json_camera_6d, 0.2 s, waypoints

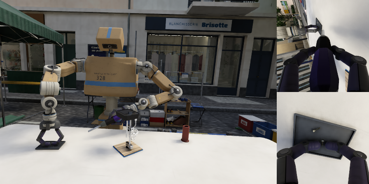R -461 285 738, -4 99 14, 96 0 28, 9, tips 0 -13 130, 0 12 130. L -168 176 877, -84 40 -37, 31 91 28, 27, tips 0 24 146, 0 -20 145. Base. Camera 409, 4 -99 -14
{"right": {"position": [-0.461, 0.285, 0.738], "rotation": [-0.282, -0.148, 0.948, 0.959, -0.003, 0.285], "gripper": 0.009, "thumb": [0.000, -0.013, 0.130], "index": [0.000, 0.012, 0.130]}, "left": {"position": [-0.168, 0.176, 0.877], "rotation": [-0.451, -0.117, 0.885, 0.308, 0.910, 0.277], "gripper": 0.027, "thumb": [0.000, 0.024, 0.146], "index": [0.000, -0.020, 0.145]}, "base": [0.000, 0.000, 0.000]}

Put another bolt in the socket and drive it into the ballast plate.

{"right": {"position": [-0.461, 0.288, 0.739], "rotation": [-0.282, -0.148, 0.948, 0.959, -0.002, 0.285], "gripper": 0.009, "thumb": [0.000, -0.013, 0.130], "index": [0.000, 0.012, 0.131]}, "left": {"position": [-0.167, 0.175, 0.877], "rotation": [-0.450, -0.117, 0.885, 0.307, 0.911, 0.276], "gripper": 0.012, "thumb": [0.000, -0.002, 0.135], "index": [0.000, 0.016, 0.126]}, "base": [0.000, 0.000, 0.000]}
